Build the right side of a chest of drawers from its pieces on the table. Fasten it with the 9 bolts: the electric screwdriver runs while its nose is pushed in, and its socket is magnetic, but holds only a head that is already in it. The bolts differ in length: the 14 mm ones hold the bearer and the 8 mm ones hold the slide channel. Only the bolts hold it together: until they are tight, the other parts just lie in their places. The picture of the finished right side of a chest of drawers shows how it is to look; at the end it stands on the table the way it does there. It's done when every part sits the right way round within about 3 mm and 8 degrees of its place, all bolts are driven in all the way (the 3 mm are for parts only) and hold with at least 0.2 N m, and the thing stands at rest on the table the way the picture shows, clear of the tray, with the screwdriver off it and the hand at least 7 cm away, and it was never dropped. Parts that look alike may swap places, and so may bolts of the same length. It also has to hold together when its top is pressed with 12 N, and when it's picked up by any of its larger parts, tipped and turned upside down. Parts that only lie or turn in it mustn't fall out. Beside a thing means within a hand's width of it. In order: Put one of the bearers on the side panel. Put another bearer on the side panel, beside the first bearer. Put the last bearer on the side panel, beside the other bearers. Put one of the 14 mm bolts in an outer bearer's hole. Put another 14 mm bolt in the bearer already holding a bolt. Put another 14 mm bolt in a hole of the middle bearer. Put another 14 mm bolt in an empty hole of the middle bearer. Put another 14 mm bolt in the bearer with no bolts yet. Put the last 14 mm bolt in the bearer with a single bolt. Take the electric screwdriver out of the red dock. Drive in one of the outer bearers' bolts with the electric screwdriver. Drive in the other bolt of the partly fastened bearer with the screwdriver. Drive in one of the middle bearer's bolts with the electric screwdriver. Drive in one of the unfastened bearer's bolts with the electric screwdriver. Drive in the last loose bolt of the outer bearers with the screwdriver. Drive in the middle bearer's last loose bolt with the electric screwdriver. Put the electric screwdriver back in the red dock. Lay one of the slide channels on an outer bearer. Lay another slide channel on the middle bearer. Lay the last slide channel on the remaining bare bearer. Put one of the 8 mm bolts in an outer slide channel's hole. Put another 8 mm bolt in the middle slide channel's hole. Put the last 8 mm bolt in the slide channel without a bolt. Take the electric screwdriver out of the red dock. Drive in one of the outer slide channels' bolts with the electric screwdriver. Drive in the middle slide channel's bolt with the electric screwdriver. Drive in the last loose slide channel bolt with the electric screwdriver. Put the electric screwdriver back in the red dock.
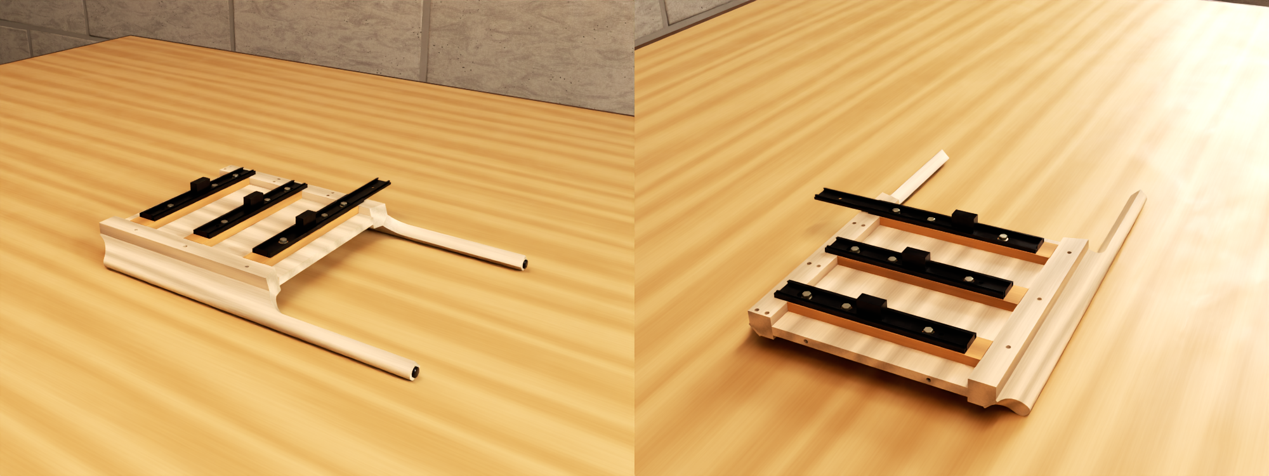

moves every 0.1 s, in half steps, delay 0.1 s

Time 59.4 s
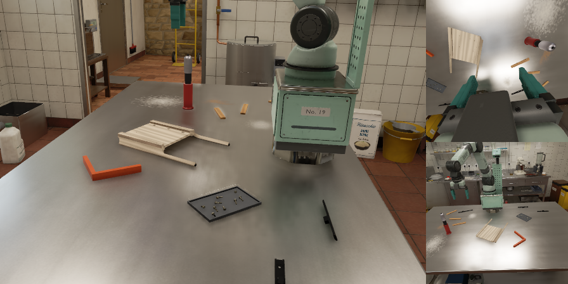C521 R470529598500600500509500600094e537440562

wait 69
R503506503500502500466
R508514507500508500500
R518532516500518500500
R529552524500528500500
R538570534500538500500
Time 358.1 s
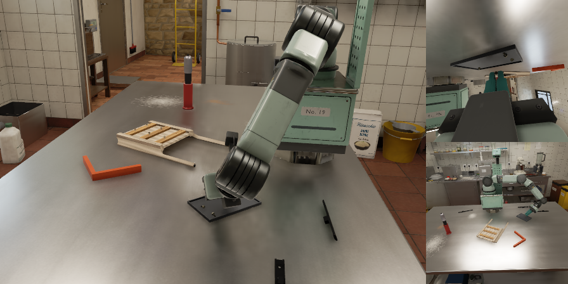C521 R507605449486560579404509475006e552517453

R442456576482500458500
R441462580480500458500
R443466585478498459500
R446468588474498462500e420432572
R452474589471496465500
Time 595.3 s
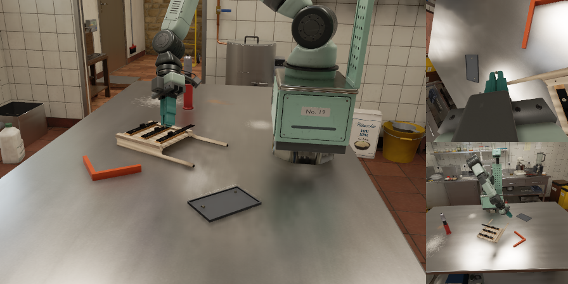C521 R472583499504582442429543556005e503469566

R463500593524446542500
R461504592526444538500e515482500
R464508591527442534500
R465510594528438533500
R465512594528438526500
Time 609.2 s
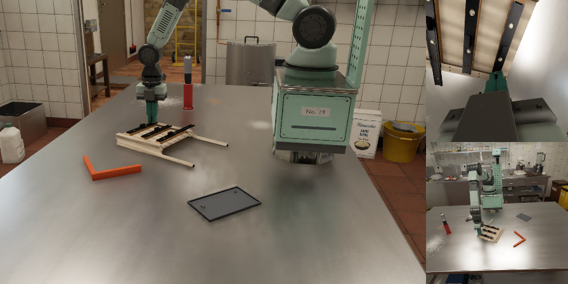C521 R450607571500600500401500512005e496481566

R507506498499542497500
R507506498501540498500
R507506498501540498500
R505506498500542500500
R505506498500542500500
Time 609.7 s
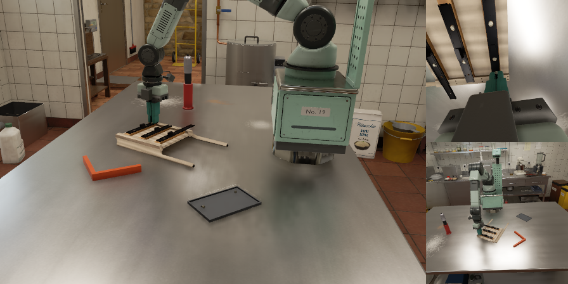C521 R451607571500600500412500547005e495480563

R505506498501542498500
R503506497499542497500e494504478
R503506497498542499500
R504506495500542500500
R504506495501542498500
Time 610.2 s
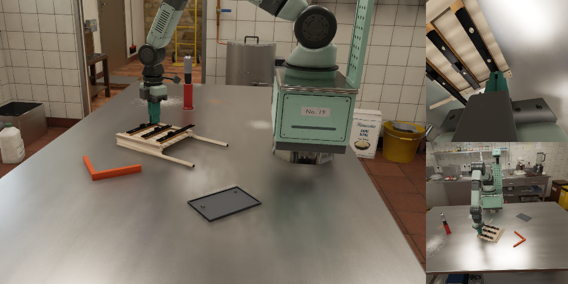C521 R452607570500600499435500576005e494480558

R504506495501542498500
R504506495500542500500
R502506494500542500505
R501506496498540499500
R501506496498540499500
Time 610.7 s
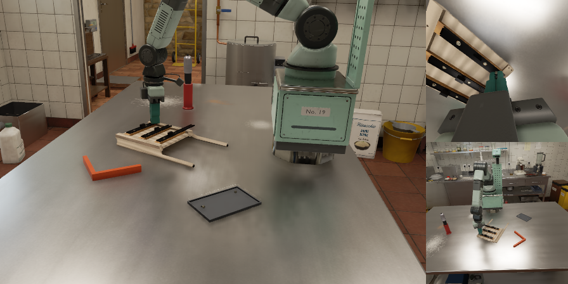C521 R452607570500600500468500595005e494480554

R501506496501542498500
R501506496501542498500
R501506496500542500500
R501506496500542500500
R501506496500542500500
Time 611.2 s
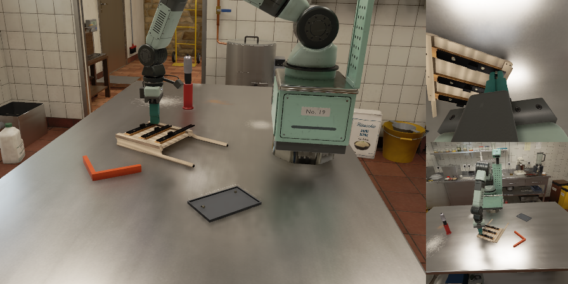C521 R452607569500600500504500600005e493480550

R500506496498540499500
R499506497498540499500
R499506497500542500500
R499506497500542500500
R499506497500542500500
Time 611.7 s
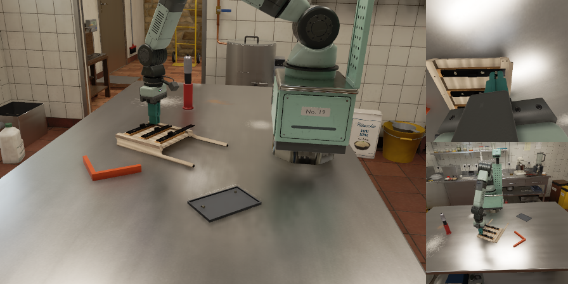C521 R452607568500600500540500592005e492481546

R499506497501542498500
R499506497501542498500
R499506497500542500500
R499506497500542500500
R498504499498542499500
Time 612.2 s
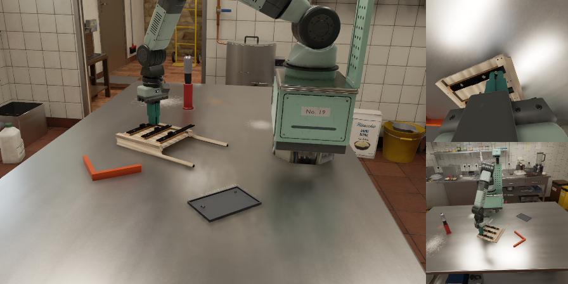C521 R452607567500600500571500571005e492482541

R498504499498540499500e495512481
R498506499500542500500
R498506499501542498500
R498504499500542500500
R498504499500540500500
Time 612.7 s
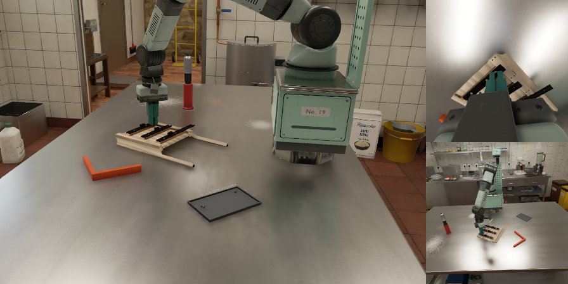C521 R451607567500600500592500540005e491484536

R497504501500542500500
R499504502501542498500
R499504502500542500500
R499504502500540500500
R499506502500542500500
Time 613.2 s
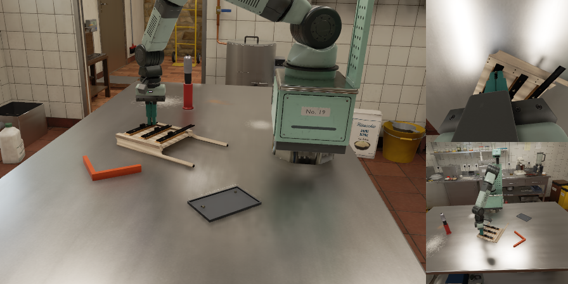C521 R450607566500600500600500504005e491486532

R499506502501542498500
R499506502501540498500
R499506502501542498500
R501506503500542500500
R501506503500542500500
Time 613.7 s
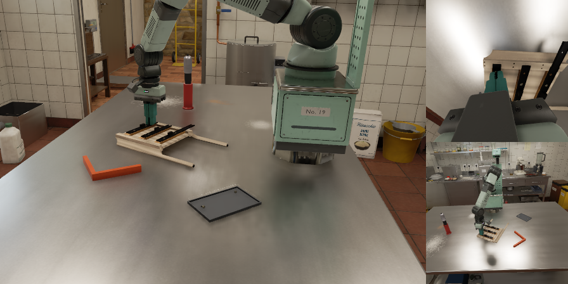C521 R449607567500600500594500467005e490488529

R501506503501542498500
R500506504501542498500
R503506503501540498500
R503506503500542500500
R503506503501542498500
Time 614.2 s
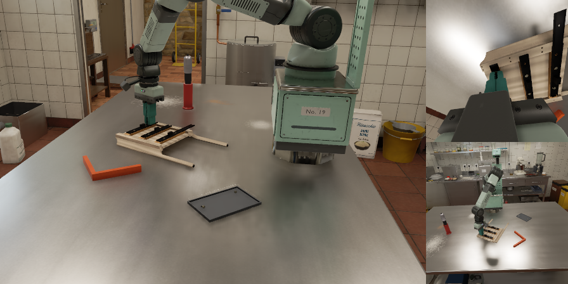C521 R448607567500600500576500435005e490491526

R503506503501542498500e498520484
R503506503501542498500
R503506503501542498500
R503506503501540498500
R503506503501540498500
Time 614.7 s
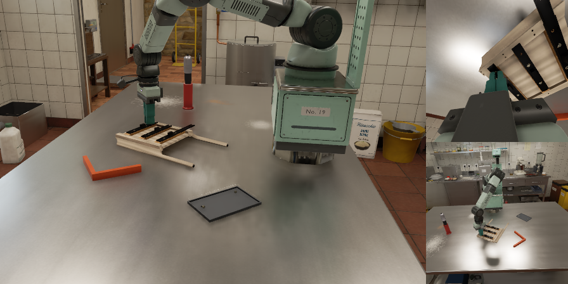C521 R448607568500600500547500411005e489494523

R503506503501542498500
R503506503500544500500
R505506504500544500500
R505506504500542500500
R503506503501540498500
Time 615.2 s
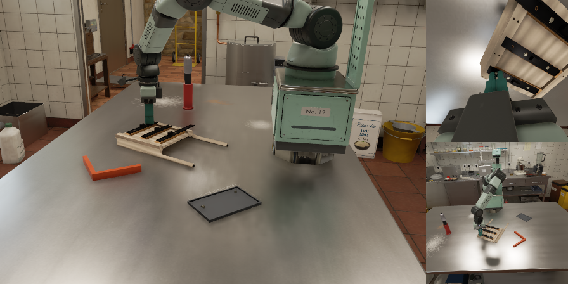C521 R448607569500600500511500401005e489496521

R503506503501542498500
R503506503501542498500
R502506505500542500500e497518490
R502506505500542500500
R503506503500538500500
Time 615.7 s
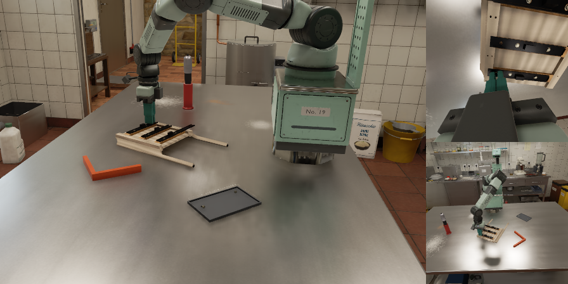C521 R448607569501600500474500403005e489498520

R501506503502522501500
hold
R502506501500502500500
hold
hold
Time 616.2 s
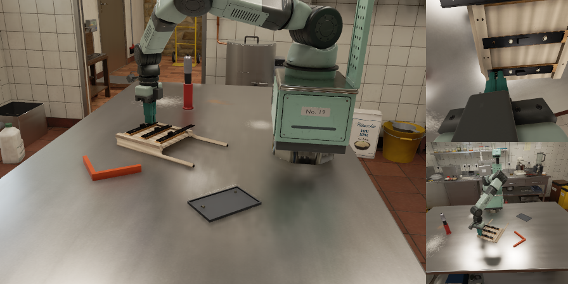C521 R448607570501600500458500409005e489499519

hold
hold
hold
hold
hold
hold
R500504500
R500500500
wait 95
R499498502
R499496502
R499494502
hold
hold
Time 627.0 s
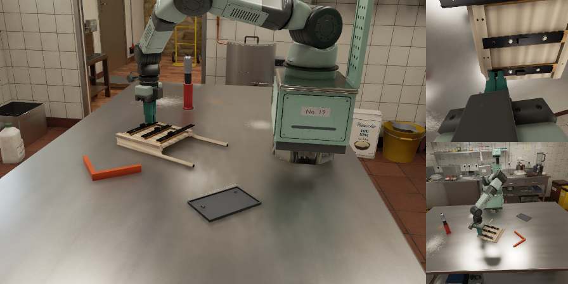C521 R448607570501600500458500409005e489499519

R500498500
hold
hold
hold
hold
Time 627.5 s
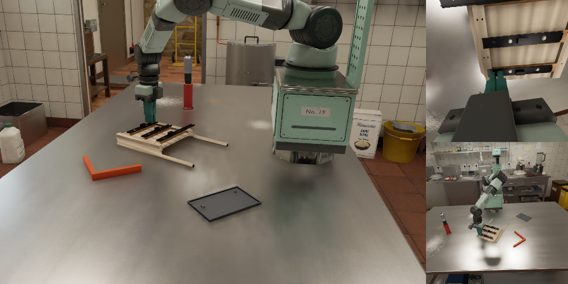C521 R448606570501600500458500409005e489499519

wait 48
R500500500
R500504500500500500514
R500502500500500500506
hold
R503502499
R503500499
R500488500
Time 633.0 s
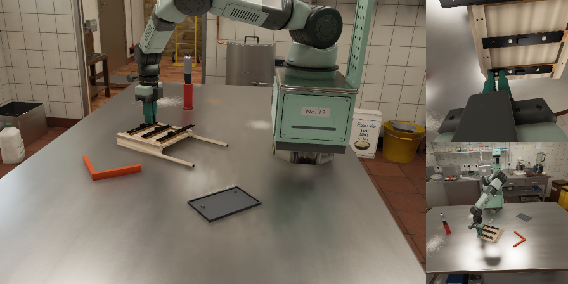C521 R448607570501600500458500409011e489499519

R499472497501496498500
R500460478502480494500
R504454458503462493500
R506454440503446488500
R508460430504436484500
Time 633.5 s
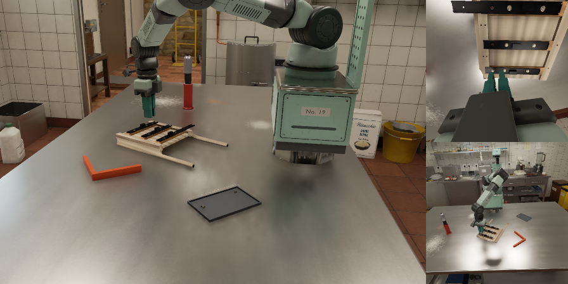C521 R448599565503600501471502404011e491494515

R510470425503430482500e528486446
R512478425501428481500
R516480427500428483500
R519482424499430480500
R526484424499430480500
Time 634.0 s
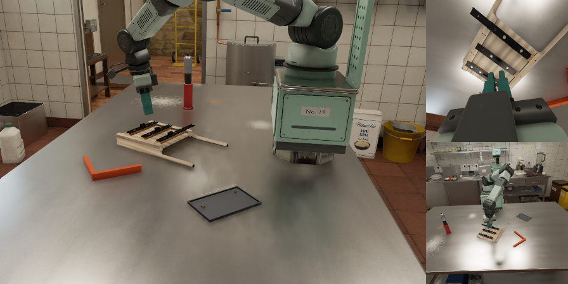C521 R452591547515598509533504406011e499488502

R526486429497432480500
R527488431498430478500
R529490432497430475500
R533492433497432475500e530496462
R535496432495432474525
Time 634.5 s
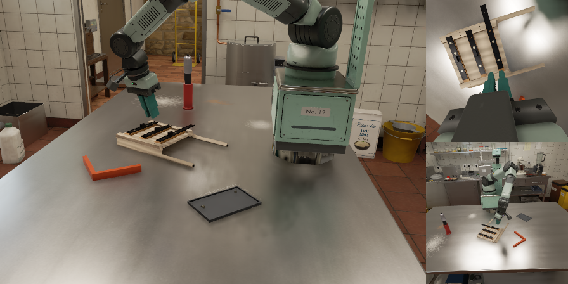C521 R459588528525595521583491445011e507485492

R538498437495434474500
R537498439496432473500
R538498442497434471500
R540498443495434468500
R544500444494434467500
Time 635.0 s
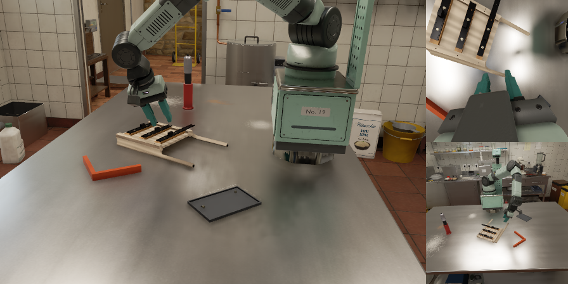C521 R468587511530589535594467503036e514484484

R545500445494436467500
R545502447494436465500
R544502449497436464500
R545504451498438463500
R546506454496440462500e524514473
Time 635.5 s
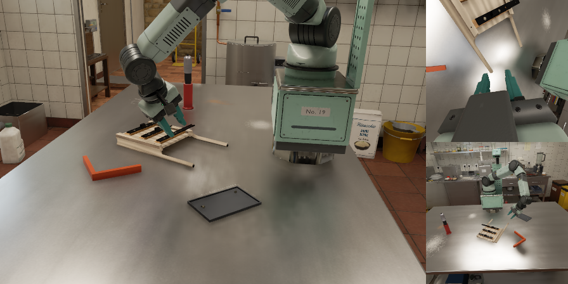C521 R480587497531581550561443554036e521484478

R548510454497440458500
R545510457497440458500
R543512461497442458500
R543512461498444456500
R546518460501444453500
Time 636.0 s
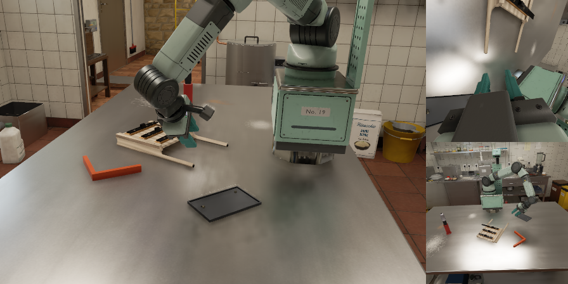C521 R492589485528571564501433574036e526488471

R545520462501446453500
R546522460502446451500
R543524463502446451500
R542528465505448448500
R541530467507450449500
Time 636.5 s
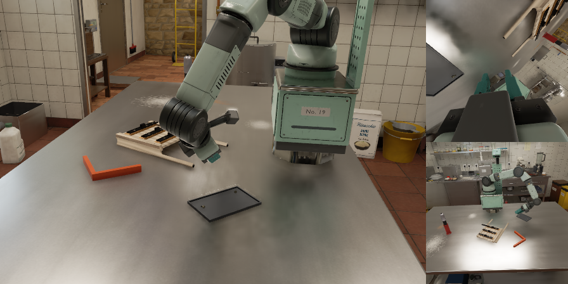C521 R504594475520559578438446557036e530497465

R541534467508450447500
R543538467508452447500
R542542469510456448500
R538540474509462454500
R529534481507472466500
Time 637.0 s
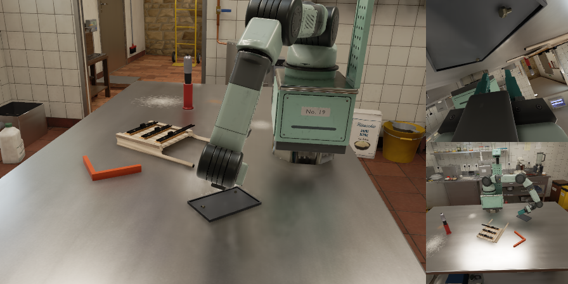C521 R515603466508546589403483518036e535514460

R518522488506484479500
R507510494
R503504499501498498500
R500500500
hold
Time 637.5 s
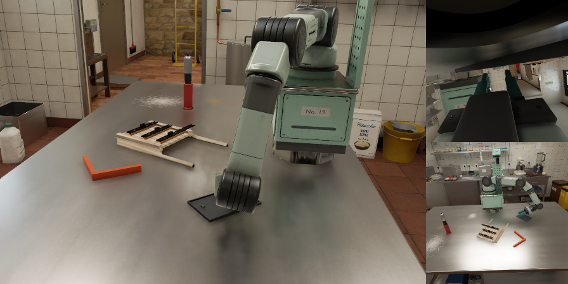C521 R519609463503540592400500503036e537523458

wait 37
R500500500500500500495
R500502500
R499504502
R499506502501498498495
R499508502
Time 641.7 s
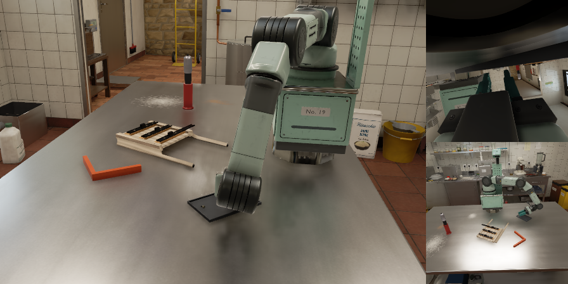C521 R519609464503540591400500503031e538523458

R500510500498500499495
R500510500
R500508500500500500495
R502508501
R502506501500500500496
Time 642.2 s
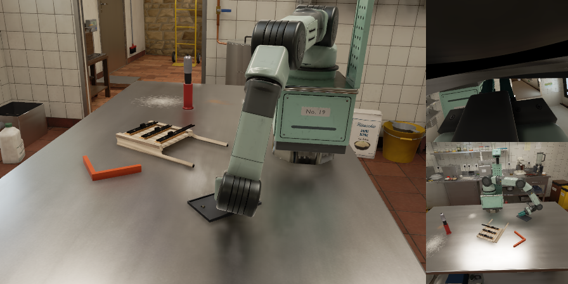C521 R519611464503541591400501503016e537525458

R500506500
R500504500
R500504500
R500506500
R500500500
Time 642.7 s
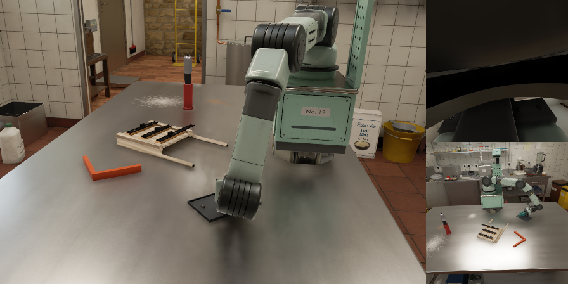C521 R519612464503540591400501503012e538526458

hold
hold
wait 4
R500500500500500500497
hold
hold
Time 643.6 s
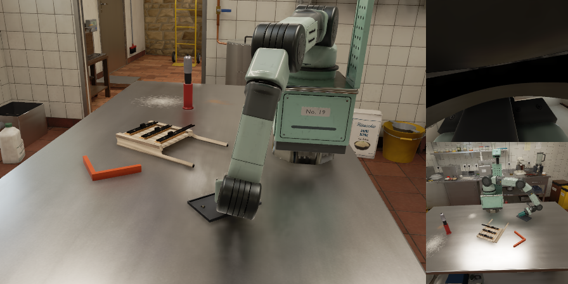C521 R519612464503541591400501503012e538526458

R500500500500500500497
hold
hold
hold
hold
R500500500500500500508
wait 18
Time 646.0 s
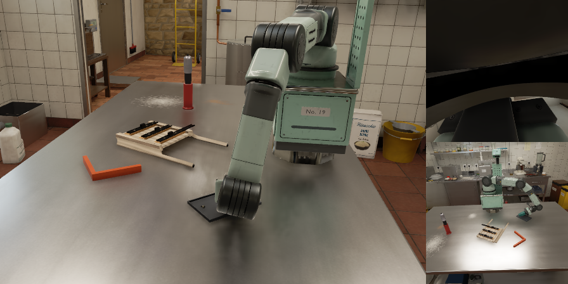C521 R519612464503540591400501503006e538526458

hold
R500500500500500500505
R499490502
R497480503499500497500
R480466512492498488500
R463454522486498475500
R446448534478498463500
R438452542473496455500
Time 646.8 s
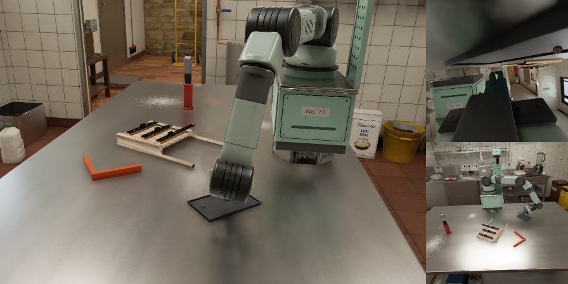C521 R515606466506545589401510501005e533516461

R431456550467492453500
R434464553466488456500
R433466562463486457500
R438468564462484461500
R436472569458482464500
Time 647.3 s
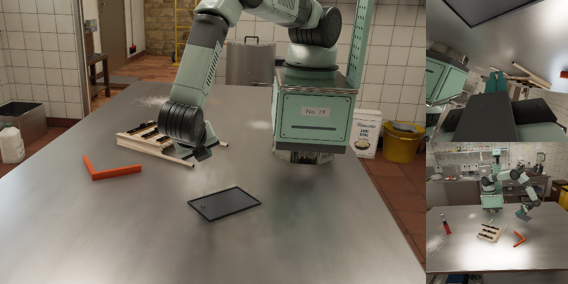C521 R498595480521563575413547485005e513495479

R437478572459478469500
R439482579458476470500
R441486584458474475500
R446488588456472481500
R450492590456470485500
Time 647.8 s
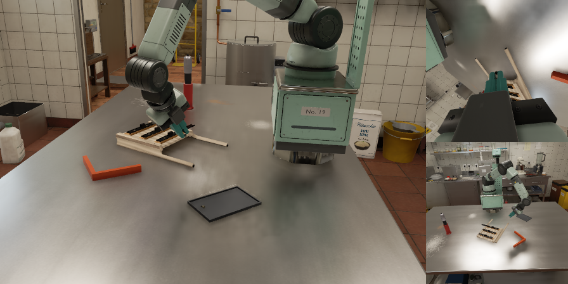C521 R482589499530580552435557449005e500480508

R454498589457466489500
R457504588460464493500
R461506588462464498500
R464508591463464501500
R468512593465462506500
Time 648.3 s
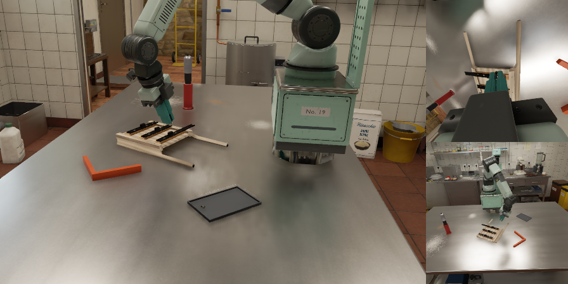C521 R470589523526593528461536415005e497472538

R468516591468462509500
R473522595471460512500
R480524595476460516500
R487530587480464518500
R493534579484468518500
